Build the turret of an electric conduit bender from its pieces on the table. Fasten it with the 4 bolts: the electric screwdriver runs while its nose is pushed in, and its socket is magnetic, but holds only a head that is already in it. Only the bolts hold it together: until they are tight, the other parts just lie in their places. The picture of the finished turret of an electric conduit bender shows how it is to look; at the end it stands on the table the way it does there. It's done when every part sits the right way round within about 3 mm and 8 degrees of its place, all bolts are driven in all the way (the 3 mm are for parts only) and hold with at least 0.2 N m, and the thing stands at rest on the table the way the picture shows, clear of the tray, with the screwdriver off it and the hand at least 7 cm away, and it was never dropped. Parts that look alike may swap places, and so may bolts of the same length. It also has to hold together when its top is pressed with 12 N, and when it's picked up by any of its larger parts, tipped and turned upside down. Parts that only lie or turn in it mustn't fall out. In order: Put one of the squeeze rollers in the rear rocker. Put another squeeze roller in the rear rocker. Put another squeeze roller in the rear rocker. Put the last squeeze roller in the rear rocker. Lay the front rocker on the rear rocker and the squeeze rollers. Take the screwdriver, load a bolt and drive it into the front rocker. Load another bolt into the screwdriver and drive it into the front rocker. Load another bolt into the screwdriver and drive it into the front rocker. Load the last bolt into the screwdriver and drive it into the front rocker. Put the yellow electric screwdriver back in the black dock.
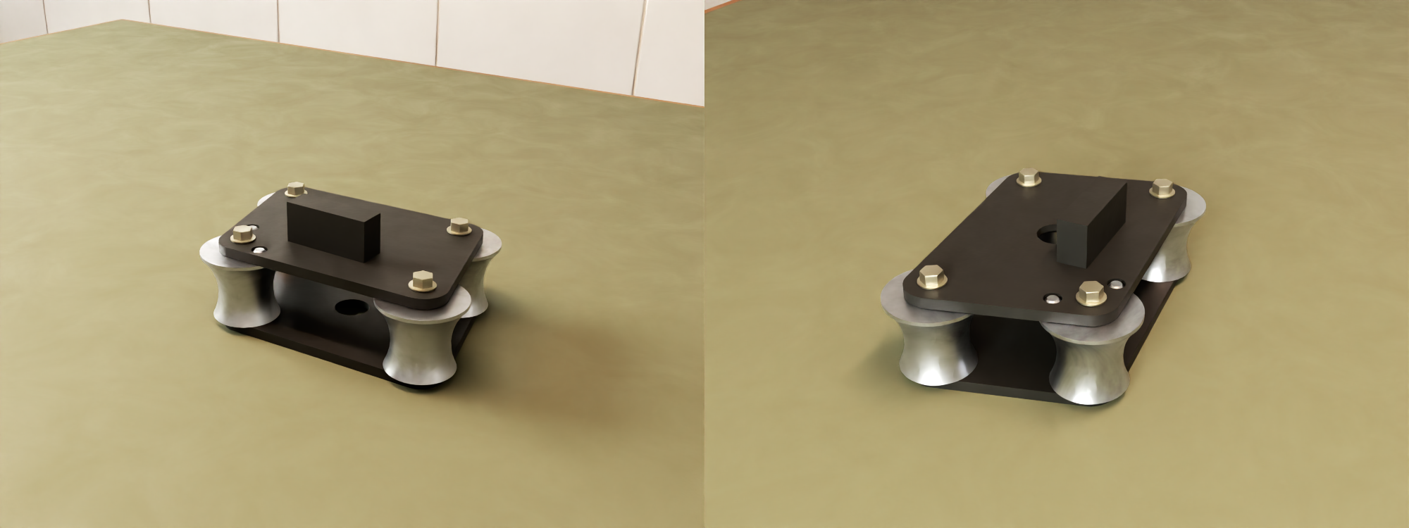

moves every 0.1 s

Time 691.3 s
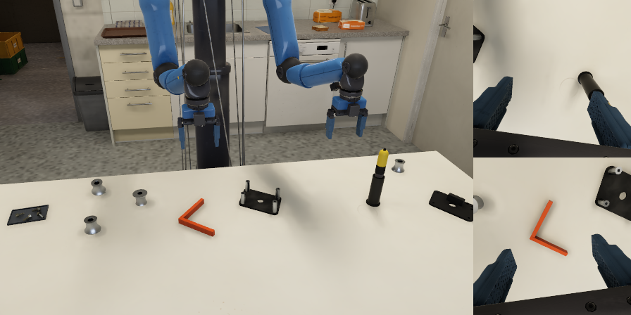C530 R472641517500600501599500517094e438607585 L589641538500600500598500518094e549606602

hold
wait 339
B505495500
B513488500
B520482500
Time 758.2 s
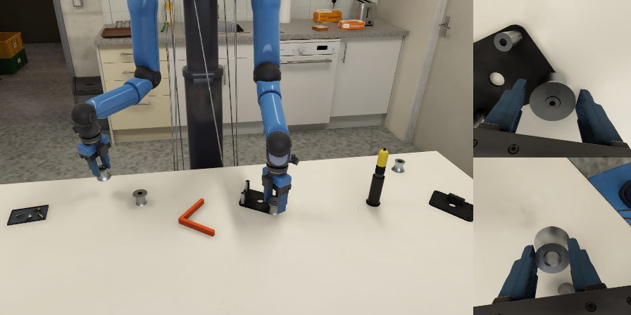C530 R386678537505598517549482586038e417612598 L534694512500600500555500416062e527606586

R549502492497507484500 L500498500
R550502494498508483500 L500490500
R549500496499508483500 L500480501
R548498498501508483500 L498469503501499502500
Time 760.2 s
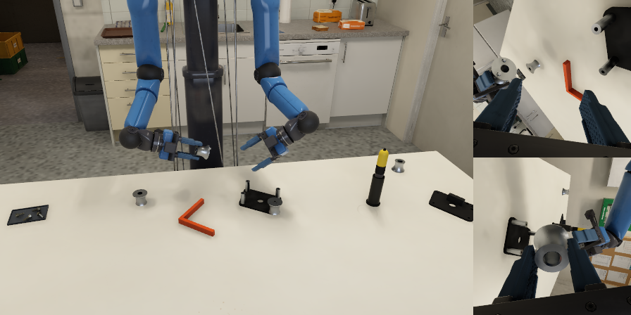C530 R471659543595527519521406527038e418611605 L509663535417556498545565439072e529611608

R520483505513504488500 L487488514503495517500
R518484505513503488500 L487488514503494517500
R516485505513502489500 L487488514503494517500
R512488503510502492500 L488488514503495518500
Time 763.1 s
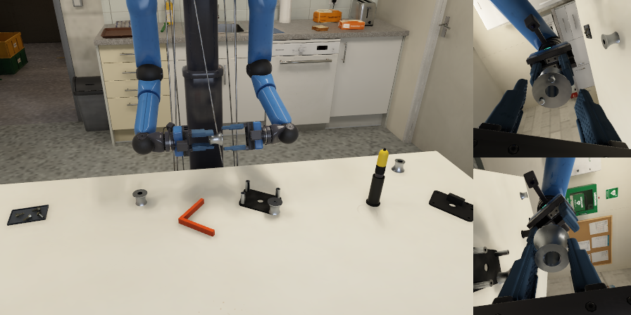C530 R481650546598500517500400500038e418611606 L488650548402499478510587451060e522611625

L487500498
L489500498
L492500499
L496500500
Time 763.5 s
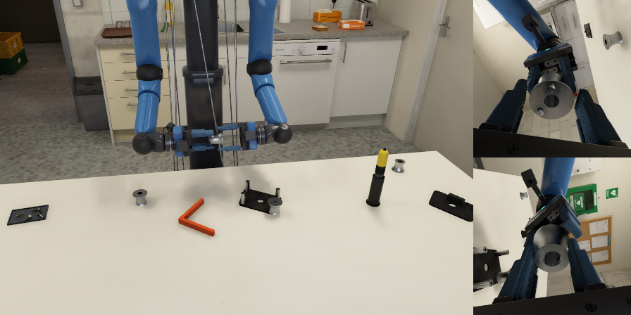C530 R481650546598500517500400500038e418611606 L483650547403499477510587452060e522611627

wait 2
L500500500500500500460
L500500500500500500460
L500499500500500500460
hold
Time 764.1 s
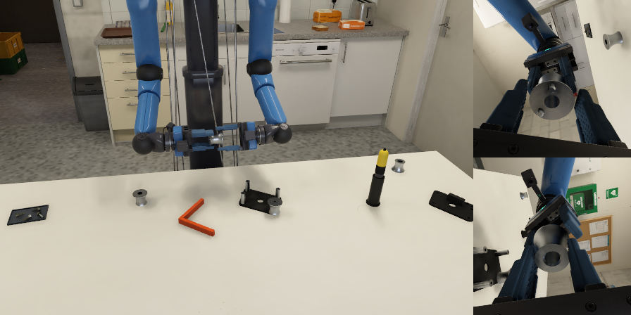C530 R481650546598500517500400500038e418611606 L483650547403499477510587452052e522611627

L500500500
L500500500500500500490
L500500500500500500490
L500500500500500500490
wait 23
R500500500500500500523
hold
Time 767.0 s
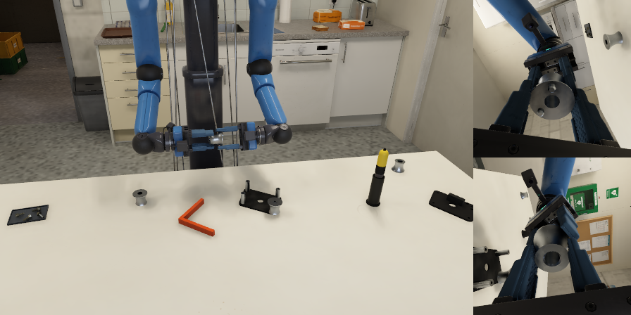C530 R481650546599501517501400500038e418611606 L483650547403499477510587452049e522611627

hold
hold
hold
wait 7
R499499500
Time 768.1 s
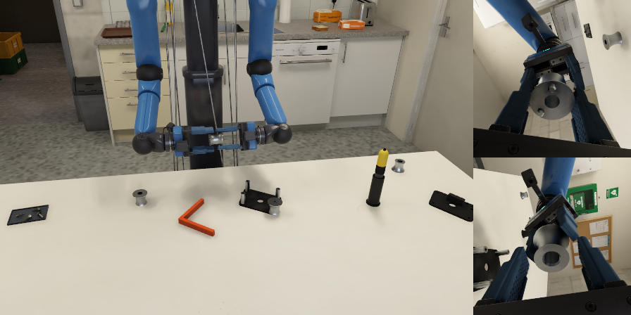C530 R481650546599501517501400500061e418611606 L483650547403499477510587452049e522611627

R492499499
R483500498 L501499501
R472502495499500502500 L508499502
R464504493498499506510 L516500503501500499500
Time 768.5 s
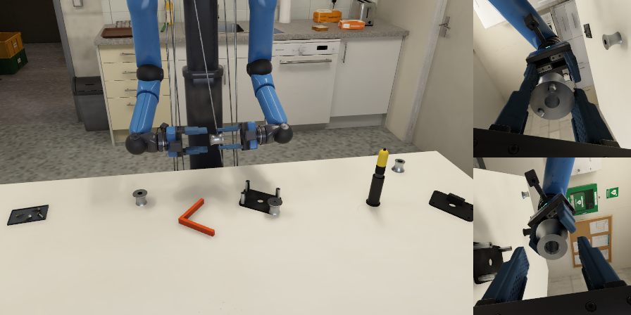C530 R474650544599502517502400501061e418611605 L485650547403499477510587452049e522611627

R468508492497498511500 L521503501505502496500
R475512492496498515500 L522506499509504493500
R479514493495498516500 L519508497511504490500
R482514494495498517500 L514509495512503489500
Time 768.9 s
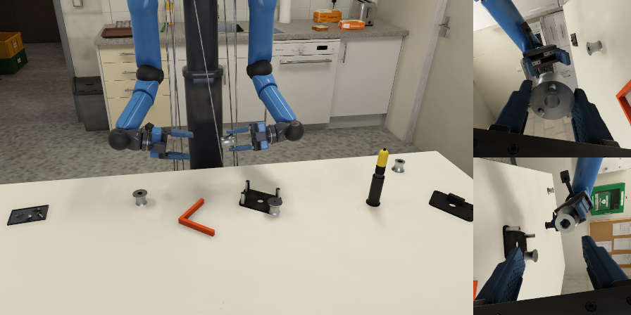C530 R461655541596522519521403507071e419612603 L494653547402512482518591462049e522611623

R482513494495497517500 L512509495512503488500
R482513494495497517500 L512509495512503488500
R482513494495498517500 L513509495512502488500
R482512494495498516500 L513509495512501487500
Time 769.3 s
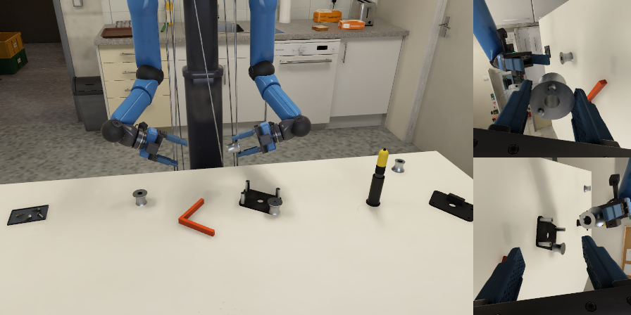C530 R453661538586548519545412516071e419612602 L500658545406532490534592479049e524612619

R482512493496498516500 L514509495511500487500
R482512493496498517500 L514509495510499487500
R482512494495497517500 L514509495510499487500
R481512494495497517500 L514508495510498486500
